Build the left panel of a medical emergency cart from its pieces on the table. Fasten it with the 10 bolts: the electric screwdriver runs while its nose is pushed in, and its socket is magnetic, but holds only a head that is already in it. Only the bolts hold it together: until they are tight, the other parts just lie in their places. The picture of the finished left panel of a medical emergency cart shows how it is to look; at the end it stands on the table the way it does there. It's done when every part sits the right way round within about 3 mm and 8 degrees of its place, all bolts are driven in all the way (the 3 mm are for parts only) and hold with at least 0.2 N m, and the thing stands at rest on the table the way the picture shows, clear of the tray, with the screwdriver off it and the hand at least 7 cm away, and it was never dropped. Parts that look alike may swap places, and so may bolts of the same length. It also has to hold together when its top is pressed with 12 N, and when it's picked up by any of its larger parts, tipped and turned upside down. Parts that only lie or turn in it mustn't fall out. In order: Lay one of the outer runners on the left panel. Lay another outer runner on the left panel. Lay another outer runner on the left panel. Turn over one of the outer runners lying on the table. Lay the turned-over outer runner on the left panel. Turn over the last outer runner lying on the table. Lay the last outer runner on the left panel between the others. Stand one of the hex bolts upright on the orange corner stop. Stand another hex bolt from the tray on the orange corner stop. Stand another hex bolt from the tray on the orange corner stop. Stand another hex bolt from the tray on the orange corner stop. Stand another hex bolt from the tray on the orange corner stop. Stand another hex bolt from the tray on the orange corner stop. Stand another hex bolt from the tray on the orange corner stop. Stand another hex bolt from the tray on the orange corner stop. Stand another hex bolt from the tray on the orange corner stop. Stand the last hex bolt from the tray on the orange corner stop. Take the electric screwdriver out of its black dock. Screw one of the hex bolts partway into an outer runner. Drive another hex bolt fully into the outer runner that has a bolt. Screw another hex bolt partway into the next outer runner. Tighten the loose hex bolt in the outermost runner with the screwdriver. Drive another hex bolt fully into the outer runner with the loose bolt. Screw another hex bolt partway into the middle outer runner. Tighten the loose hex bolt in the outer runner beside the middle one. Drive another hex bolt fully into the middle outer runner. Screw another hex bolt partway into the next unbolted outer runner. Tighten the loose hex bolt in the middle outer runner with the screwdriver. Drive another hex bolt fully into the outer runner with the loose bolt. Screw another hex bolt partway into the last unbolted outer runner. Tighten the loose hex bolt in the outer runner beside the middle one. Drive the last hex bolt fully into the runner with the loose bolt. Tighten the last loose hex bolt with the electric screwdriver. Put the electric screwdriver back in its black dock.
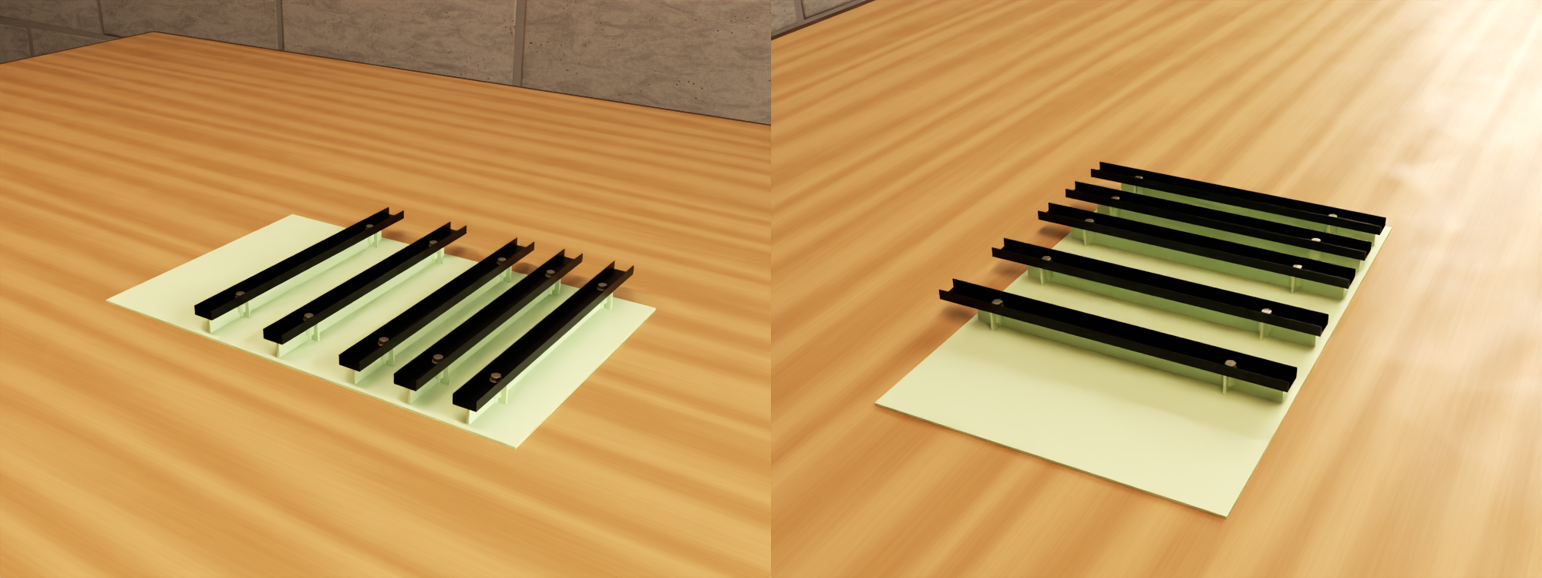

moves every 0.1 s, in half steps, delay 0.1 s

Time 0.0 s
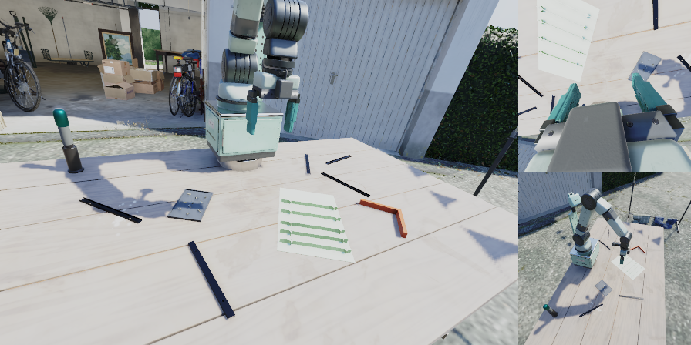C528 R511543385500600500410500457094e493430444

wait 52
R496498498500512500500
R488494496500528500460
R470494494500548500460
R449496490500564500460
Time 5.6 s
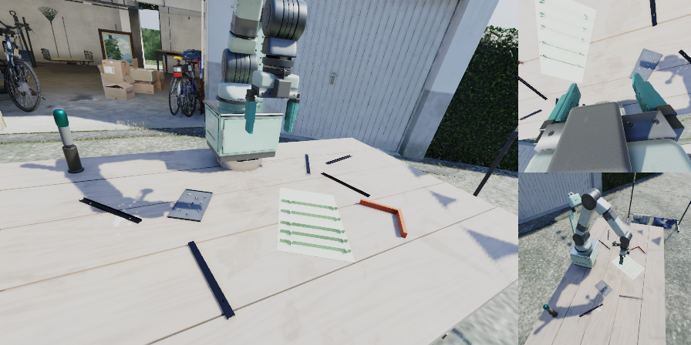C528 R509542385500600500404500471094e492430445

R430500487500568500460
R416502485500566500460
R405508484500562500466
R403514483500558500500
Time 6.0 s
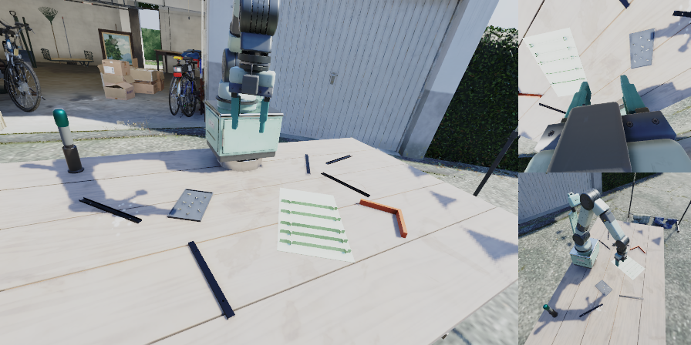C528 R495542382500600500401500516047e490430444

R401516484500556500500
R403516485500554500500
R402518487499552502500
R402520487501550503500
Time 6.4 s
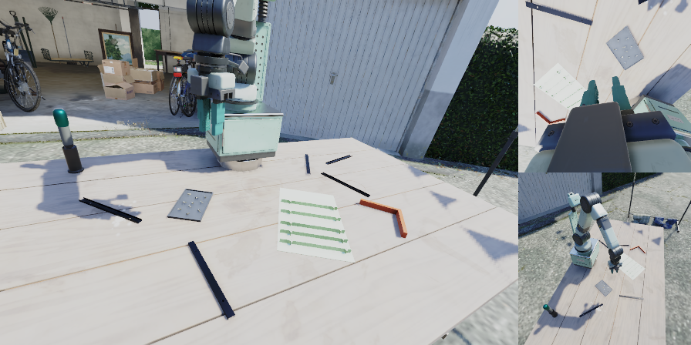C528 R473546379501600500418501557027e485432438

R399526487500550500500
R405530488500550500500
R407536489500552500500
R411540491499550502500
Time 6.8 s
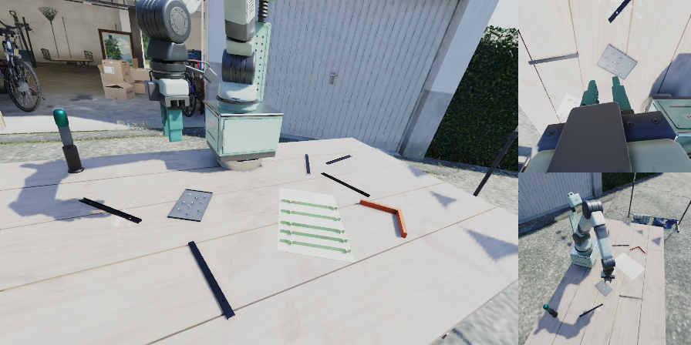C528 R451551376500600500445500583027e479437429

R413544495499550502500
R414550497500550500500
R420560500500550500500
R428568502499548502500
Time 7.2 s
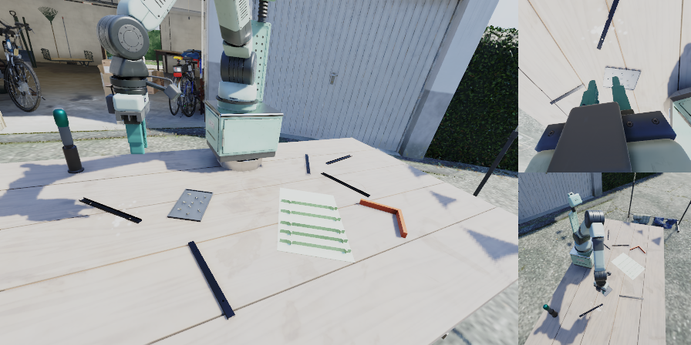C528 R432561375500600500481500598027e471446419

R438582503499548502500
R450590502500544500500
R465596503500540500500
R480592504499532502500
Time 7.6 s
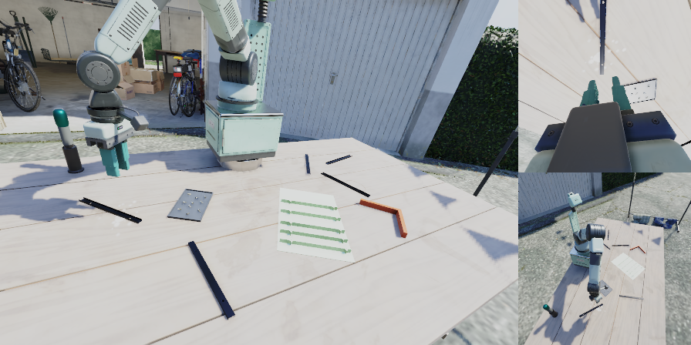C528 R417581376500600501521499598027e459463406

R489586504499522502500
R495574502500510500500
R498554499500504500500
R501542498
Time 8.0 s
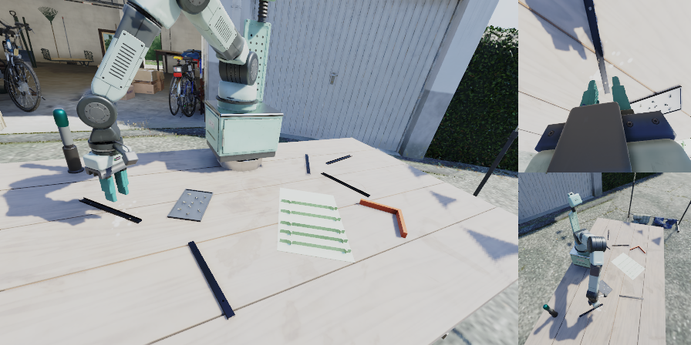C528 R415599376500600501535499594027e454474400

R501530498
R500522500
R500514500
R500508500
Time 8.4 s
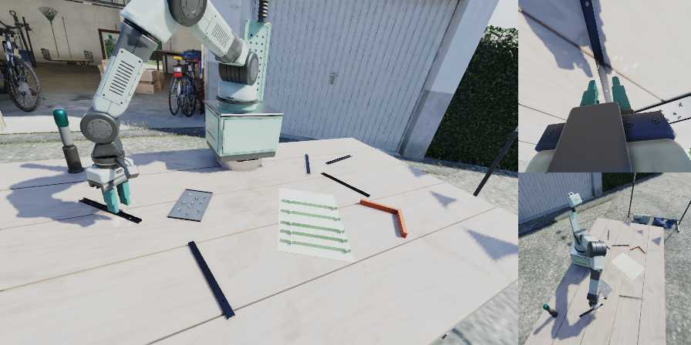C528 R415605376500600501535499594027e453478399

hold
hold
R500500500
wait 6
R501506498
R501516498
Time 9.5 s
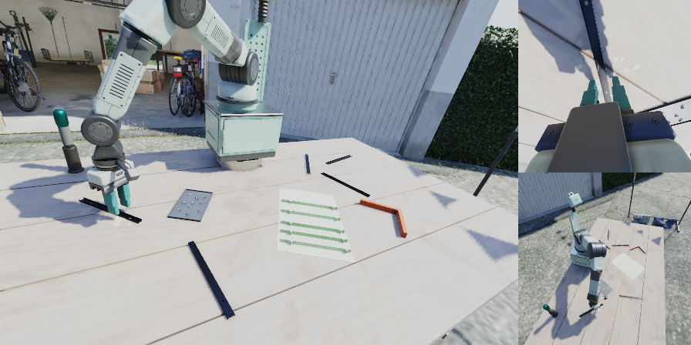C528 R415606376500600501535499594027e452479399

R501520498498500499500
R501514498
R501510498
R500506500
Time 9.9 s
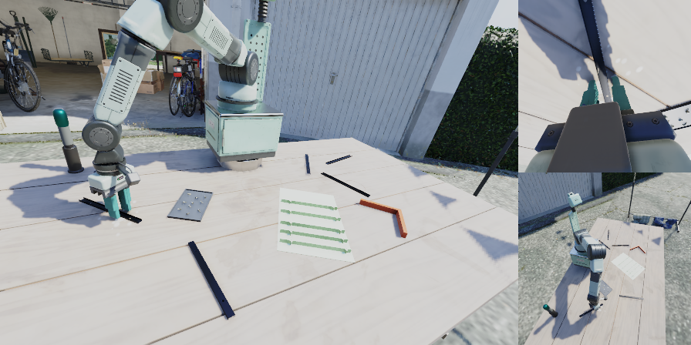C528 R415609376500600500535500594027e451481398

R500504500
hold
R498500499
R498500499500500500483
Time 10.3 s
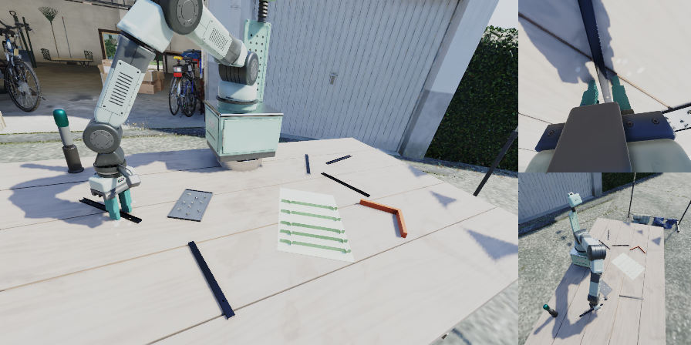C528 R415610376500600500535500594027e451482398

hold
hold
hold
hold
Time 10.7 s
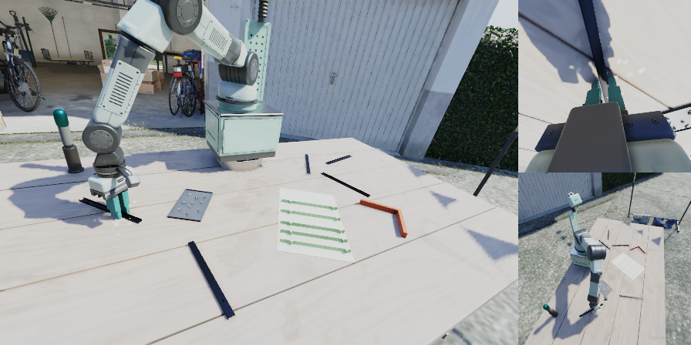C528 R415610375500600500535500594014e451482398

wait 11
R502492501500498500500
R502474501500494500500
R509460500500482500500
R527456500500456500500
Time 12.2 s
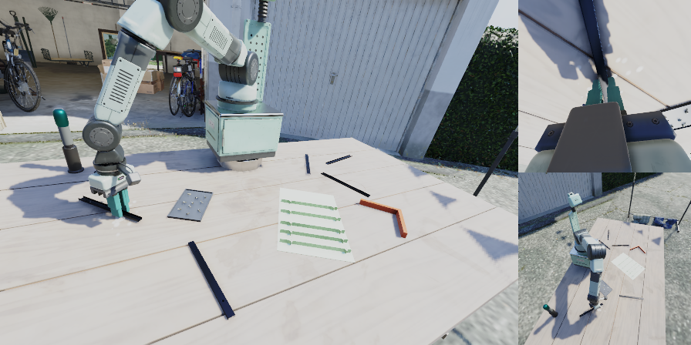C528 R415607376500600500531500595014e452477400

R549458500502436501500
R568464498502430501500
R581474496500434500500
R587480492500438500500
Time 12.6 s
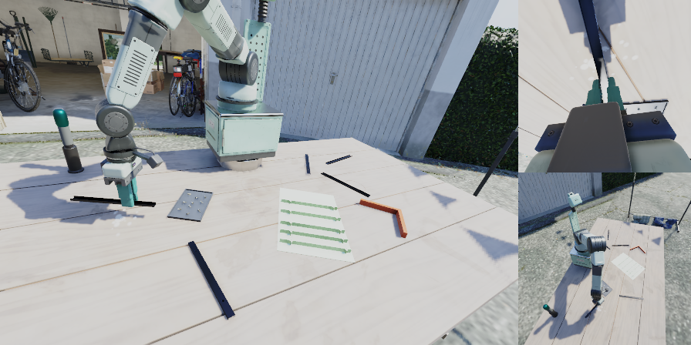C528 R427598375500600500485500599014e458468403

R588484490500442500500
R588486490501446498500
R588488495501450498500
R586490498500450500500
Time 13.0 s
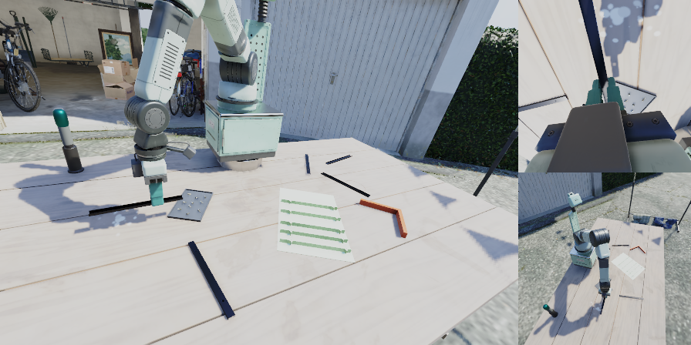C528 R446595373500600500445500583014e468462404

R589494502500452500500
R592494508500452500500
R592496513500454500500
R591496514500456500500
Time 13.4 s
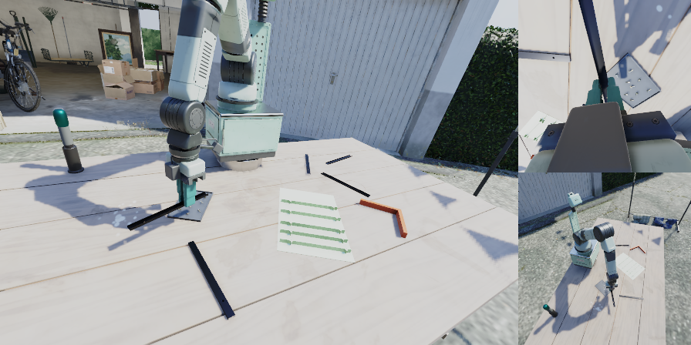C528 R466593374500600500418500557014e479459405

R592498517500454500500
R589500518500454500500
R587500519501456498500
R585500522503456499500
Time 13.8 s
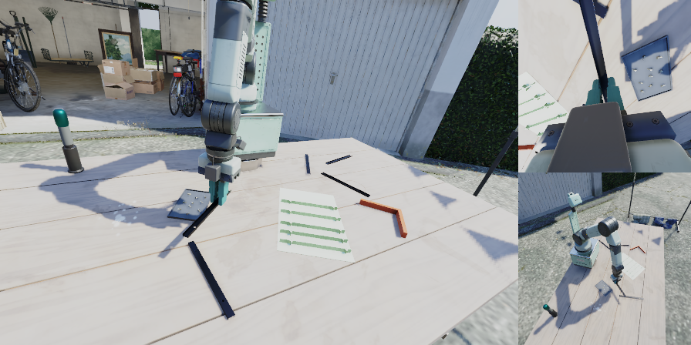C528 R487593378500600500403500526014e490458406

R586502525500456500500
R586502530500454500500
R581502534500454500500
R577504538500454500500
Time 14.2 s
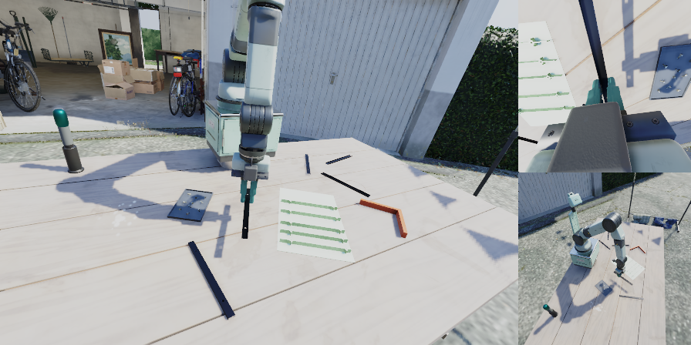C528 R506593384500600500400500490014e503457409

R573504541500452500500
R571502542500450500500
R569502541501448498500
R564506541501448498500
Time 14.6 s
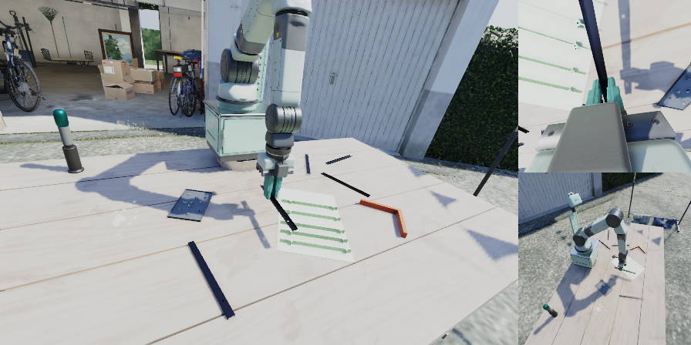C528 R520594391500600500409500459014e512457412

R561510544500446500500
R559510543500442500500
R554510540500438500500
R547514535500436500500
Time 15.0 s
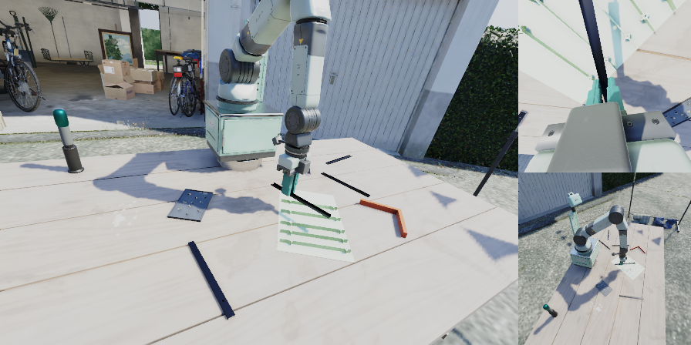C528 R534596401500600500434500425014e522458417

R541518530500438500500
R531520518501444498500
R521522508501456498500
R512526504500472500500
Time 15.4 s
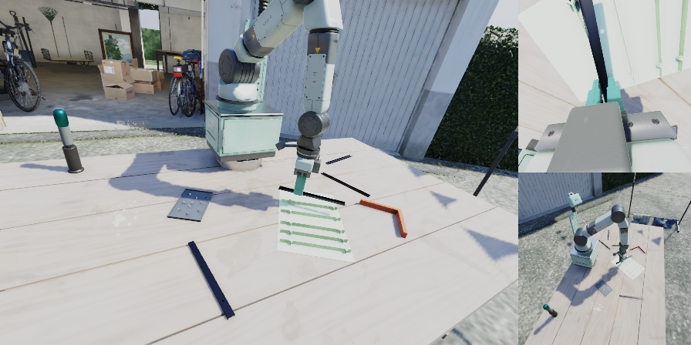C528 R544600407500600500480500402014e530462418

R506524501500486500500
R503518499500494500500
R501512498
R499508497
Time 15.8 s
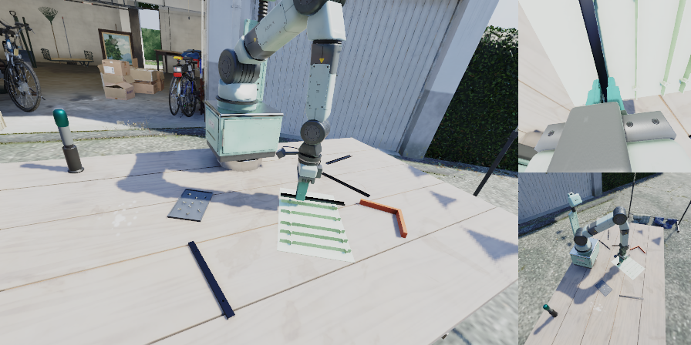C528 R545604408500600501490501401014e532466417

R501504498
R501502498
hold
hold
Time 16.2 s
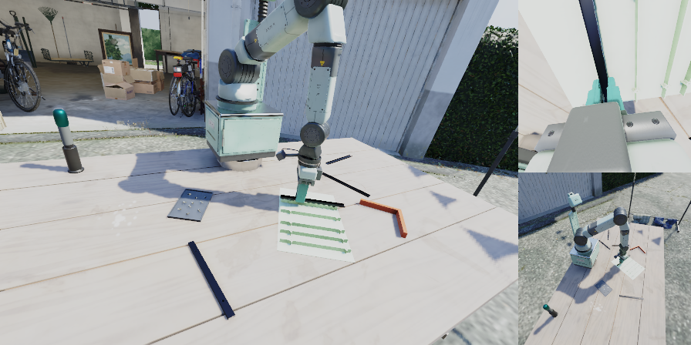C528 R545606407500600500490500401014e533467417

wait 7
R500502500
R501506498
R501506498
hold
hold
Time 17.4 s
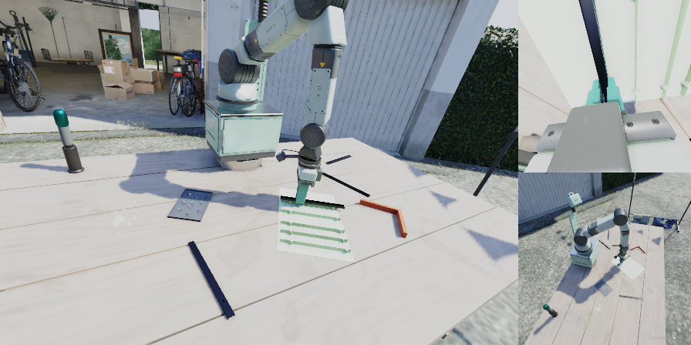C528 R545607407500600500490500401014e533468417

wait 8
R500502500
R501502498
hold
hold
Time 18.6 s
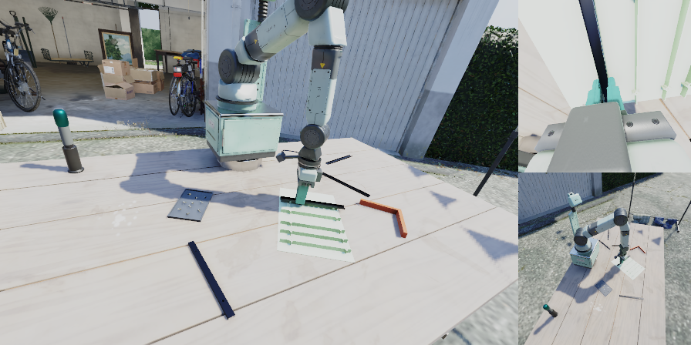C528 R545607407500600500489500401014e533468416

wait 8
R500500500500500500515
R500500500500500500508
hold
hold
hold
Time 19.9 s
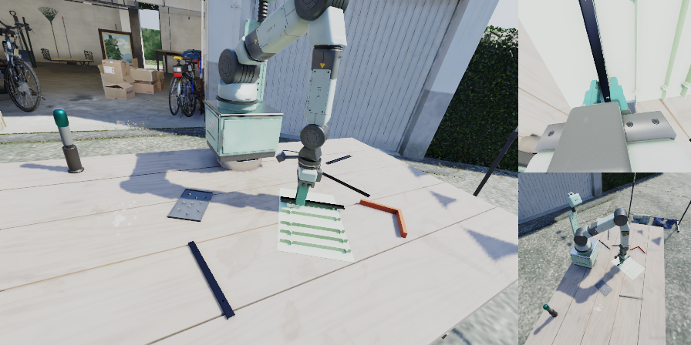C528 R545607407500600500490500401022e533468416

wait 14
R500486500500502500500
R501468503500506500505
R520462519500516500500
R546466537500528500500
R563476554500530500500
